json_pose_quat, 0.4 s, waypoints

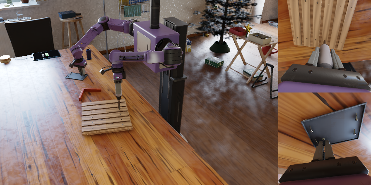R 472 -380 20, -15 -15 -98, 70 -71 0, 9. L 402 216 169, 1 0 -100, -32 -95 0, 37. Base. Camera 883 1519 987, -37 -77 -52, -90 43 0
{"right": {"position": [0.472, -0.380, 0.020], "rotation": [0.040, 0.921, 0.376, -0.096], "gripper": 0.009}, "left": {"position": [0.402, 0.216, 0.169], "rotation": [0.000, 0.987, -0.163, 0.004], "gripper": 0.037}, "base": [0.000, 0.000, 0.000]}

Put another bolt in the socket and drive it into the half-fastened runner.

{"right": {"position": [0.472, -0.379, 0.020], "gripper": 0.012}, "left": {"position": [0.403, 0.217, 0.166], "rotation": [0.001, 0.987, -0.163, 0.004], "gripper": 0.027}}
